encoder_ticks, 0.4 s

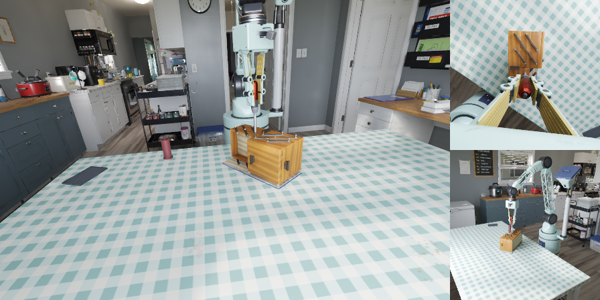R joints 8 8 126 1 46 141, 533 -65 288, 0 1 -100, 50 -87 -1, 27. Torso joints 11. Base. Camera 1327 -249 430, -92 7 -39, 10 99 -6
2138,2138,3478,2057,2574,3655,27,11,0,0,2048

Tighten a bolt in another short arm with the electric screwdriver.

2138,2137,3480,2058,2570,3654,0,11,0,0,2048
